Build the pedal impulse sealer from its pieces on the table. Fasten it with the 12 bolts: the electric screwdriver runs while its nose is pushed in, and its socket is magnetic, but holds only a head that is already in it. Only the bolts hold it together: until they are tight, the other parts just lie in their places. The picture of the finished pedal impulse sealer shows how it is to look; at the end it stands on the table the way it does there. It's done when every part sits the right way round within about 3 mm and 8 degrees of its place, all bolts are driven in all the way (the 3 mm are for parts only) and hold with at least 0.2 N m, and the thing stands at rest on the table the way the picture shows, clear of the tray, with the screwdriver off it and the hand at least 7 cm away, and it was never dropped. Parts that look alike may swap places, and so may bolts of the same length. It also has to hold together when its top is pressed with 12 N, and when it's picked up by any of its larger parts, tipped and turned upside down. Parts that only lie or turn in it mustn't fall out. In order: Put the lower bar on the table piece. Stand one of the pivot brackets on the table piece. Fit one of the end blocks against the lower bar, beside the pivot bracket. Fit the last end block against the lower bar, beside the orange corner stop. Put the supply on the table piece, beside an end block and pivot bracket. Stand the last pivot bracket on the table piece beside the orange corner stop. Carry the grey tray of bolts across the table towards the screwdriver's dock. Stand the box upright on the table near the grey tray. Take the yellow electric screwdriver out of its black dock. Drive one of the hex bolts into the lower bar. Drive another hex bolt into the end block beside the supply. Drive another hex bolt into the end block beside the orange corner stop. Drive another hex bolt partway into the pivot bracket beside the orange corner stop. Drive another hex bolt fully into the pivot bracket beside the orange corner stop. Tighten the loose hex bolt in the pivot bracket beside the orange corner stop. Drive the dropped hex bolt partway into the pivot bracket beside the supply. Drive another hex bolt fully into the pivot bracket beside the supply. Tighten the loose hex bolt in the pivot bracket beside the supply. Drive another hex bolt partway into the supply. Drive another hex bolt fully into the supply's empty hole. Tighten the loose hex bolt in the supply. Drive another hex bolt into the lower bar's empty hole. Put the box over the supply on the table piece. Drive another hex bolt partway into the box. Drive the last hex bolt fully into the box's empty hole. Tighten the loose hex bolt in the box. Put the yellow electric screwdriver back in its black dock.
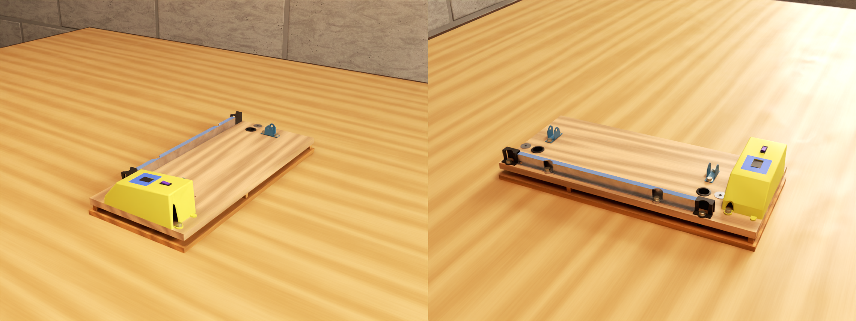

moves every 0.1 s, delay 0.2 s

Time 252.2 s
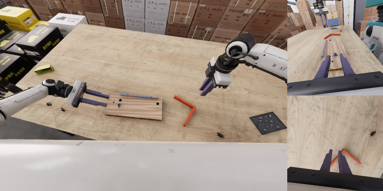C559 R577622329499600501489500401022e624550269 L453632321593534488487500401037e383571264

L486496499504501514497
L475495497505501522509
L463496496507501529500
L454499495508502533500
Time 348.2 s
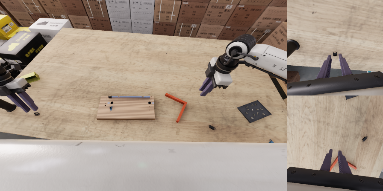C559 R577622329498600501489500401022e624550269 L353638311508594466598498518029e377554267

L500514499
L499511500
L500507500
L500504500
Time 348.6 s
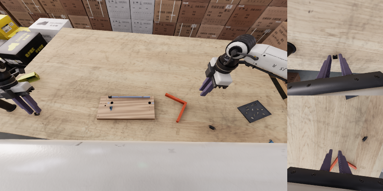C559 R578622329498600501489500401022e624550269 L354643310508594467599498516029e378557268

hold
hold
L500500500500500500497
hold
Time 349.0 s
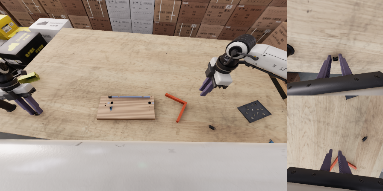C559 R578622329498600501489500401022e624550269 L354646310508594467599498516029e379558268

hold
L500500500500500500497
hold
L500500501500500500497
hold
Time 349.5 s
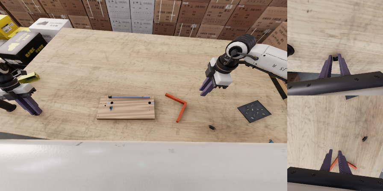C559 R578622329498600501489500401022e624550269 L354646310508594467599498516023e379558268

L500500500500500500497
hold
hold
hold
hold
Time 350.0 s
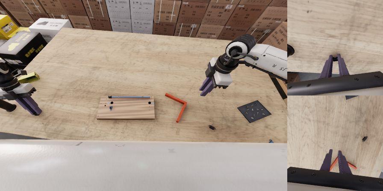C559 R578622329498600501489500401022e624550269 L354646310508594467599498516019e379558269

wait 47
L500499500
L500496500
L500491500500502500500
L500488500501507500500
L501487501503513500500
L503489501506521500500
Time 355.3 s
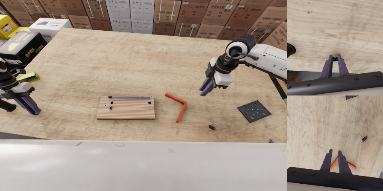C559 R578622329498600501489500401022e624550269 L354643310507594467599498514019e378557268

L505490502507528499500
L506491502508532498500
L507491503508534497500
L509490503508534496500
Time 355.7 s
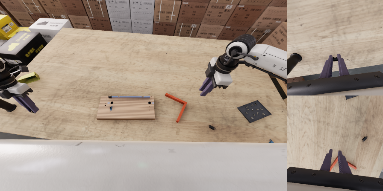C559 R578622329498600501489500401022e624550269 L355638311497597476597498477019e372552258

L511490503507534494500
L511491503506534493500
L512493503506534493500
L513495502505534492500
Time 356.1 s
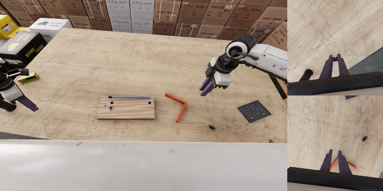C559 R578622329498600501489500401022e624550269 L359634312494599490572498430019e367546248

L515497501503534492500
L515499501502534491500
L515500501502534491500
L515500500501534491500
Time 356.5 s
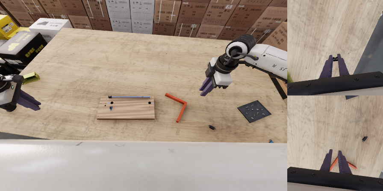C559 R578622329498600501489500401022e624550269 L365632313502600498526497404019e365542242

L516500498499535491500
L516500498498535491500e504506513
L516500498497534492500
L516500497496534492500
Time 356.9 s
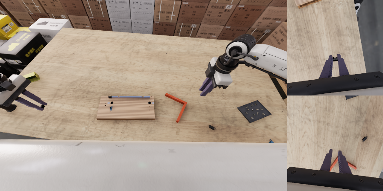C559 R578622329498600501489500401022e624550269 L372632313514599493473497404019e365543244

L515500496495535493500
L514499497494535494500
L514498497493534495500
L514499496492534496500
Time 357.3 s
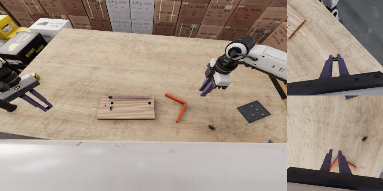C559 R578623329498600501489500401022e624550269 L379632312518596478428498431019e368548252

L513500496492535497500
L512499497492535498500
L511498497491534499500e514504524
L510499498491534500500
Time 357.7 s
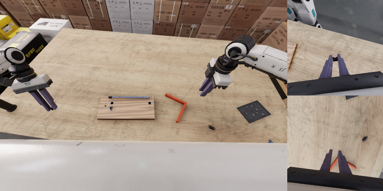C559 R578623329499600501489500401022e624550269 L385632310507591459402498478019e374554263

L509499499491534501500
L510499499491534502500
L509499500492534503500e512498516
L509498501493534504500e510490517
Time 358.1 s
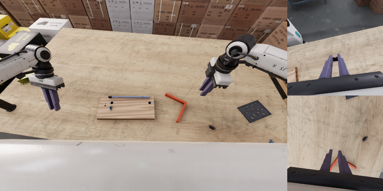C559 R577622329498600501489501401022e624550269 L390631310482584450405498531019e381555272

L509498502493534505500e511488518
L508499503494534506500
L508498504495534507500
L509498505495534508500e509500509
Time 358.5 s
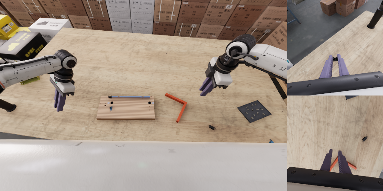C559 R578622329498600501489500401022e624550269 L395630310450577459434498575019e386552280

L509498506496534508500
L509499507498533508500
L510500507499533508500
L511501508500534509500
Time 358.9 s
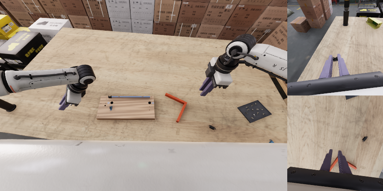C559 R577622329498600501489500401022e624550269 L399629312427567488482498598019e390552284

L512502508501534509500e505500504
L512504508502534508500
L513507509503534507500
L513510508505534507500
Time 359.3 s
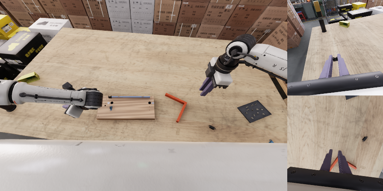C559 R578622329498600501489500401022e624550269 L404630315423556529535499594019e392553285

L513510508506534507500e494509491
L514509508506534506500e485512481
L515509506507533504500e478511473
L514508505507531503500e477508470
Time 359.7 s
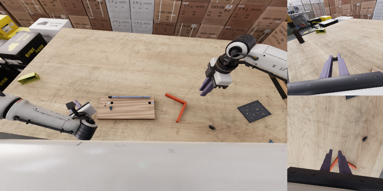C559 R577622329498600501489500401022e624550269 L409635318444545569577499563019e391556284

L512509504506527503500e479505471
L508512502504518502500e487507477
L503513502503510501500e494509485
L501511502
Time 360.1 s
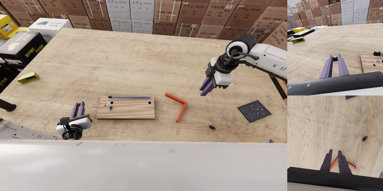C559 R577622329498600501489500401022e624550269 L415639320477535591597500525019e382559272

L500508500e499506494
hold
L499501500
hold
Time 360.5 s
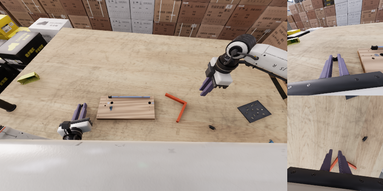C559 R578622329498600501489500401022e624550269 L415643320482534592598500519019e381563267

hold
hold
hold
L500501500e498501496
L499502500
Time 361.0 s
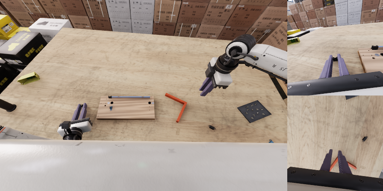C559 R578622329498600501489500401022e624550269 L415643320482534592598500519019e381563267

L499504499e498503494
L500504500
Le498503494
L500501500
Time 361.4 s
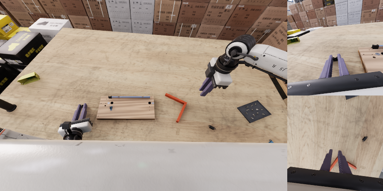C559 R578622329498600501489500401022e624550269 L415645320482534592598500520019e380565265

hold
L500501500
hold
hold
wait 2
